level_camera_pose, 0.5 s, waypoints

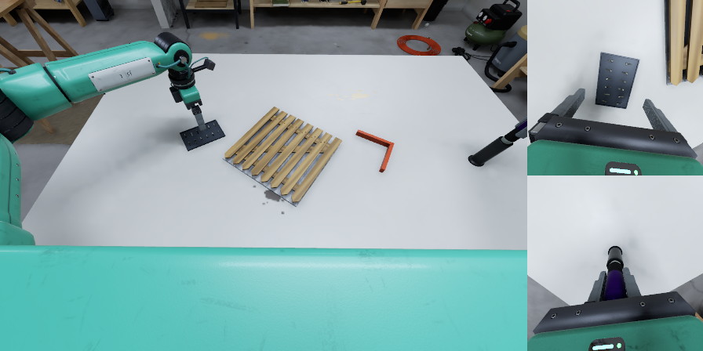R 738 437 419, 0 100 0, 51 0 86, 30. L -230 495 540, -1 100 0, 49 0 -87, 110. Base. Camera 593, 0 85 52, 100 0 0
R685609355500600500551500586030 L442624385499600500549500413110 B500500500

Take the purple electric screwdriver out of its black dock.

R685602355500600500551500586000 L441627384500600500576500435026
